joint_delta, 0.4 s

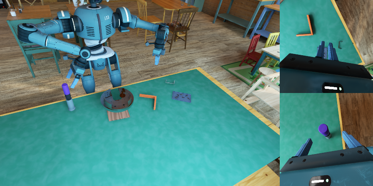R joints 105 41 -118 117 -100 102 -21, 402 -276 225, 5 -58 -82, -100 -8 0, 100. L joints 63 63 -54 108 82 -105 80, 429 326 252, 0 0 -100, -64 77 0, 13. Torso joints 429. Base. Camera 1316 -269 876, -66 35 -66, 43 90 6

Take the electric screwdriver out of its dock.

R483502489491478485498454 B500500500
